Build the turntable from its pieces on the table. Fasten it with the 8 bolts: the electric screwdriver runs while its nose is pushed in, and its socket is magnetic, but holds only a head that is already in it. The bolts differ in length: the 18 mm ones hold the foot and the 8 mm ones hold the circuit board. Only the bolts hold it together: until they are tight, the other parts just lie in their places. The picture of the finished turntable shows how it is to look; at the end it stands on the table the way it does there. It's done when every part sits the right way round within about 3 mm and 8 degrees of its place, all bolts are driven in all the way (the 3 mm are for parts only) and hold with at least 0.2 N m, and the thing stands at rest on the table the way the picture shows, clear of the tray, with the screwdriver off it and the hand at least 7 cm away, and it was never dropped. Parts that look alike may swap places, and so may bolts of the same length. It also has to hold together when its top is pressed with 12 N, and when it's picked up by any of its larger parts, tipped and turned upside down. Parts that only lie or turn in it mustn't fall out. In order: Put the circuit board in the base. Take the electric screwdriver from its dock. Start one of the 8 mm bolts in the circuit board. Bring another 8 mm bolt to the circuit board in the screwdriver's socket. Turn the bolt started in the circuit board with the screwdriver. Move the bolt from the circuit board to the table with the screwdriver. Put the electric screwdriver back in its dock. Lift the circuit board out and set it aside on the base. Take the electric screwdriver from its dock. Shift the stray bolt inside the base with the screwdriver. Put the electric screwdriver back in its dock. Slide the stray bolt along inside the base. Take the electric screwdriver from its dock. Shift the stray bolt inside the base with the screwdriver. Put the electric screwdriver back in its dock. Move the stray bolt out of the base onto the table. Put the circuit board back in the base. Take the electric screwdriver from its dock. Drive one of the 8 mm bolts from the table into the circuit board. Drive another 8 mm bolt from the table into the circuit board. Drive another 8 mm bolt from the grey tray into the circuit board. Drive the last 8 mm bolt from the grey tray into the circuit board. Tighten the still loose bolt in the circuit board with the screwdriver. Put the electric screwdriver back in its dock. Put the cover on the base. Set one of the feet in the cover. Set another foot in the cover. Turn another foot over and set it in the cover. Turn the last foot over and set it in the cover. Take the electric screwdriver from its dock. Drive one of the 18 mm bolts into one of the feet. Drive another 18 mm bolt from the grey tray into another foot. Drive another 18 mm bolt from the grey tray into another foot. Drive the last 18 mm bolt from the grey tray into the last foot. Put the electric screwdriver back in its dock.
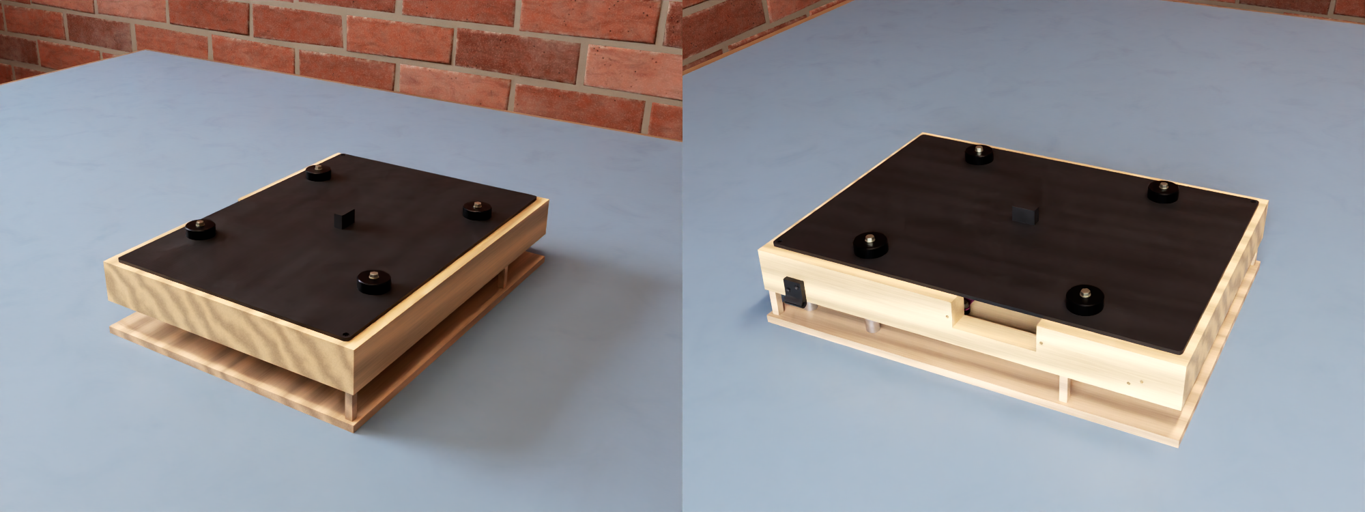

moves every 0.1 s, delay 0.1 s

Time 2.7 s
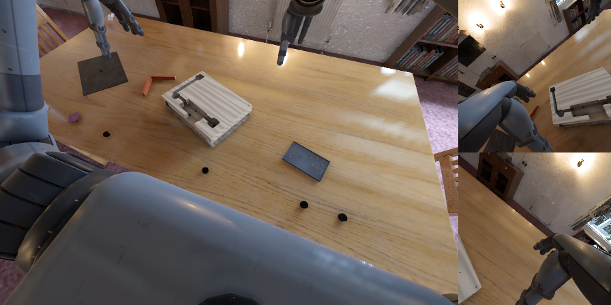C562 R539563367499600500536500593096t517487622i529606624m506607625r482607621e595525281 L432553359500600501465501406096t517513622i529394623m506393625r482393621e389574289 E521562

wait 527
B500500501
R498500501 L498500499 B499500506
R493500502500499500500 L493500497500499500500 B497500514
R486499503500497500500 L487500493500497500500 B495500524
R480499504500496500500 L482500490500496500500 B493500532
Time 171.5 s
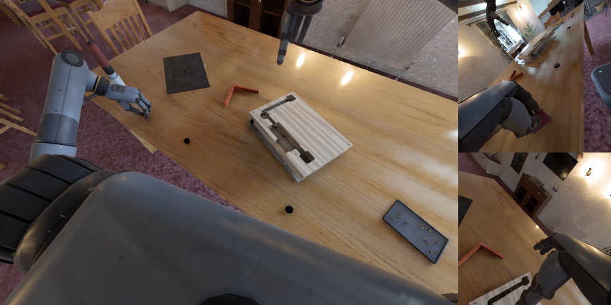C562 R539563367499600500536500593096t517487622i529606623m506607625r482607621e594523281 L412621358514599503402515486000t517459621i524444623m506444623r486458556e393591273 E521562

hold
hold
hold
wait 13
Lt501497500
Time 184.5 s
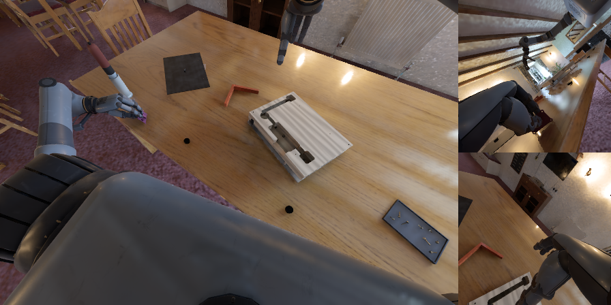C562 R539563367499600500536500593096t517487622i529606623m506607625r482607621e594523281 L406622357566574512427567490000t516461623i524446625m506446624r487459561e395592277 E521562

Li500502499
hold
Lt501496499
Li500502500
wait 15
Lt500497499
hold
hold
hold
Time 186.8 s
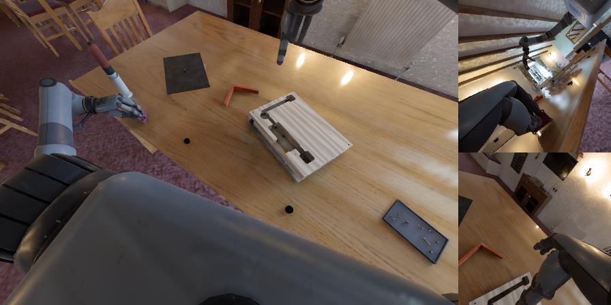C562 R539563367499600500536500593096t517487622i529606623m506607625r482607621e594523281 L406622357566574512427567490000t516461623i524446625m506446624r487459561e395592277 E521562

hold
Lm500501499
hold
hold
hold
hold
hold
hold
hold
hold
hold
hold
hold
Li500503499
Lt501497499
hold
Lm500501500
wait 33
Lt500497499
Li500502499
Lt500499500i500501500
L499500500t501500500i500499500m500499500
L499499500t500501500i500499500
L499499500t500502500i500498500m500498500
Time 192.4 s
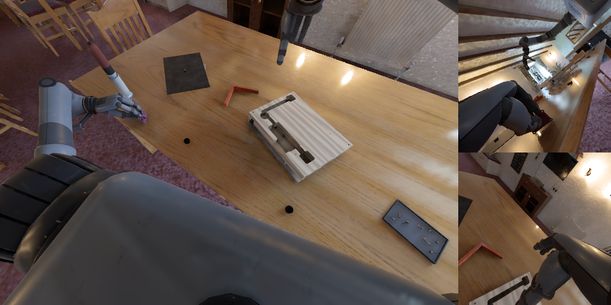C562 R539563367499600500536500593096t517487622i529606623m506607625r482607621e594523281 L406622357566574512427567490000t517462623i524445625m506445624r487459561e395592277 E521562

L499498500t500503500i500497500m500497500
L499498500t500501500i500499500m500499500
L499499500499501501500t500506500i501493500m500494500r500500502
L499501500497502502500t500505500m500496500r500501504
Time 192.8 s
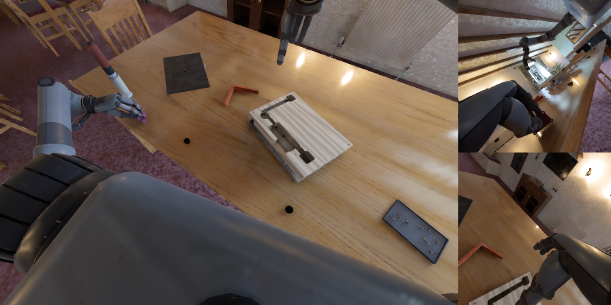C562 R539563367499600500536500593096t517487622i529606623m506607625r482607621e594523281 L405622357566574511426567490006t517465623i524442625m506442624r487459562e395591277 E521562

L500501500497502504500t500507500i501494499m500494500r500501504
L501501501499501506500t500503500m500498500
L501501500499500507500t500506500i500495500m500494500r500500502
L501501500499500507500t500510500i501490500m500490500
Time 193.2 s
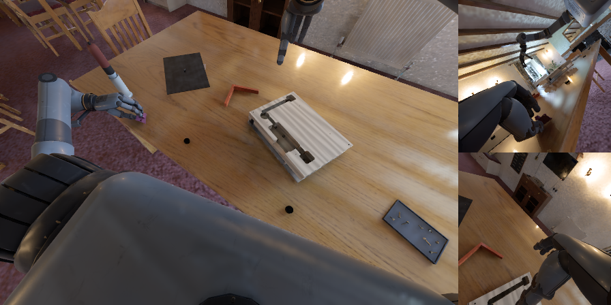C562 R539563367499600500536500593096t517487622i529606623m506607625r482607621e594523281 L405622357560580508421560490018t517471623i525436624m506437624r487460566e394590277 E521562

L500501500500500507500t500513500i501488500m500487500
L498501500499500507500t500509500i501491500
L497500500499500506500
L496500500499500507500
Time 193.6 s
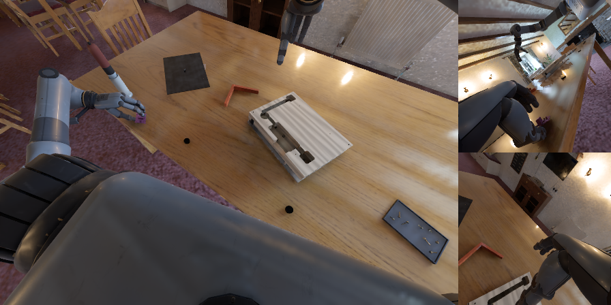C562 R539563367499600500536500593096t517487622i529606623m506607625r482607621e594523281 L404623357551586507415552489042t516483623i526424624m506424624r487460567e393589276 E521562

L497500499499500507500
L498499499500500507500
L498498500500500506500
L500496500499500506500
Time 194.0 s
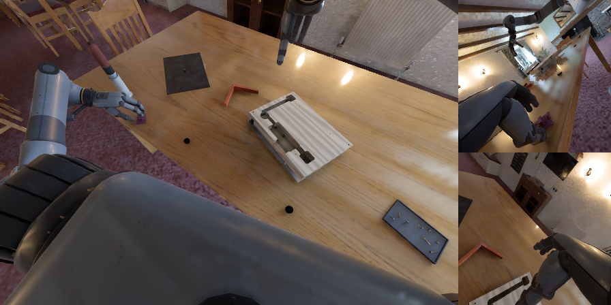C562 R539563367499600500536500593096t517487622i529606623m506607625r482607621e594523281 L403623357542590506410543489043t516483623i526424625m506424624r487460567e391587274 E521562

L502492501499500509500
L504488503499500512500
L504486503498500514500
L504486502498500515500e490484497
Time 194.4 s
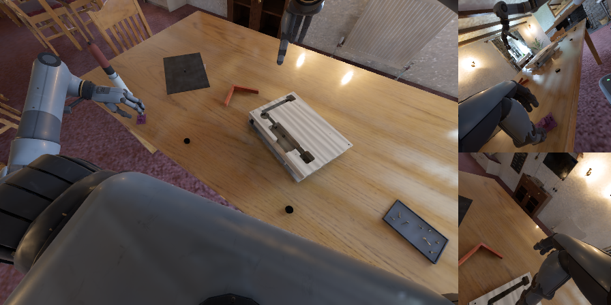C562 R539563367499600500536500593096t517487622i529606623m506607625r482607621e594523281 L404618358526597504404526488043t516483623i526424625m506424624r487460567e388584273 E521562

L504487502498500514500
L504487503498500514500
L503489502499500512500
L503492501499500508500
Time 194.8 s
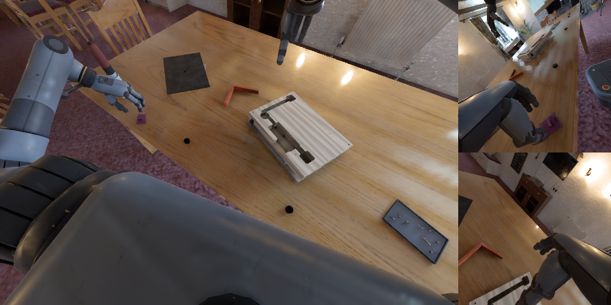C562 R539563367499600500536500593096t517487622i529606623m506607625r482607621e594523281 L405613359505600501401505487043t516483623i526424625m506424624r487460567e385577273 E521562

L502496501499500504500
hold
hold
hold
hold
